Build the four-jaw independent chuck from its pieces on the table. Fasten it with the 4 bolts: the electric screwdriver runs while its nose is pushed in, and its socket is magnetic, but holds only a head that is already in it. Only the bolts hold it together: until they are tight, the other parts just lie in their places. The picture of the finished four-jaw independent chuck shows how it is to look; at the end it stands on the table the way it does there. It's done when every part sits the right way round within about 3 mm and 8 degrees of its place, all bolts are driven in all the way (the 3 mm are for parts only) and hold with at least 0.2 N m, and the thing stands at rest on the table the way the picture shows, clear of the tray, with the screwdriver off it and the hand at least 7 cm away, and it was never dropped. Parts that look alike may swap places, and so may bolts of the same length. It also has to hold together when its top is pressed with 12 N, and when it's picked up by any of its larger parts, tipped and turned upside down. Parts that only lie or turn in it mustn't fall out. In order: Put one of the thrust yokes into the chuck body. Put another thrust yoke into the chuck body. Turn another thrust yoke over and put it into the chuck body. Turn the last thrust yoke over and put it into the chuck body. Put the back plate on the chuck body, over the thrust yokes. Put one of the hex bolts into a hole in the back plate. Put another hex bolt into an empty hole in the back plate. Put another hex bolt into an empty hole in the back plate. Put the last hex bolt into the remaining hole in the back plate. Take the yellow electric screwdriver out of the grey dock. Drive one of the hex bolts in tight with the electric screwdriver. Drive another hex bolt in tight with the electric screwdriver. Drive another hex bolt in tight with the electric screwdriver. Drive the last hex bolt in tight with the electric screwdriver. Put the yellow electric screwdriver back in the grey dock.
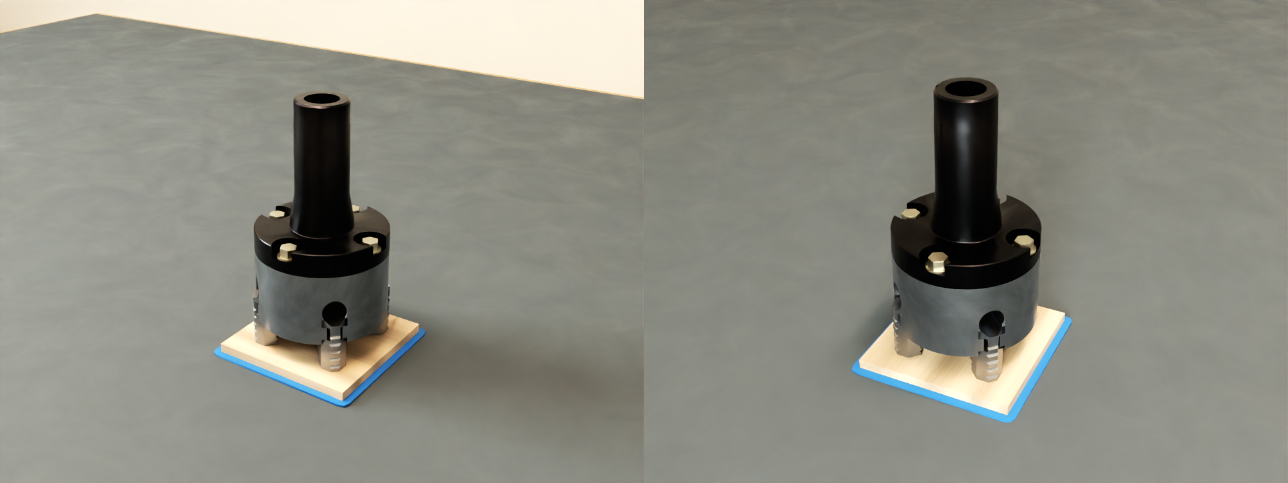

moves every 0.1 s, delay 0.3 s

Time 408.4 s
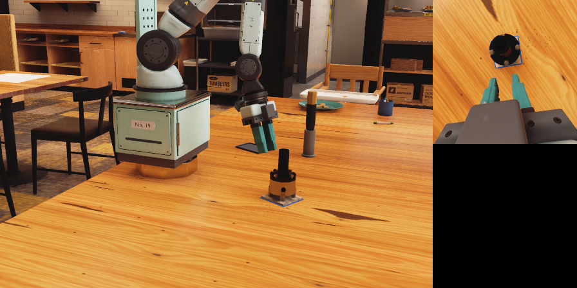C516 R537594576524595478427502432026e514458610

R520475539503495504500
R519476540503495504506
R520478541503496503500
R522480542503496503506
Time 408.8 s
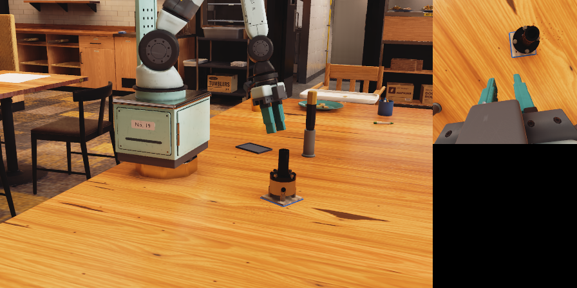C516 R545583591521596483431502428032e502451617

R522481543503495504500
R521482543503495504506
R521483544503495504500
R521485543503495504506e506504506
